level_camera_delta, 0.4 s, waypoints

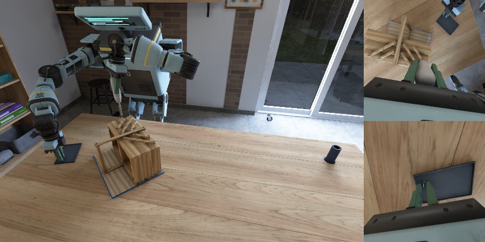R -607 681 726, 0 100 0, -16 0 99, 13. L -306 365 830, -20 97 -15, -60 0 80, 33. Base. Camera 1468, 0 54 84, 100 0 0

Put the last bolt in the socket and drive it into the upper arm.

R505507501 L500499500501500499467 B500500500
